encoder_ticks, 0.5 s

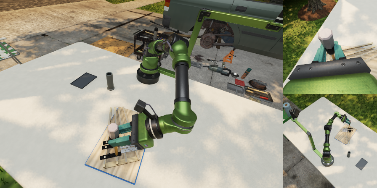R joints -43 57 -24 56 -67 89 -103, 573 136 175, 41 -76 -50, -88 -48 0, 29. Camera 721 275 562, -66 -29 -69, -47 88 8
1558,2701,1771,2682,1280,3066,881,29

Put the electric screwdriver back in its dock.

1554,2670,1765,2694,1279,3075,859,0
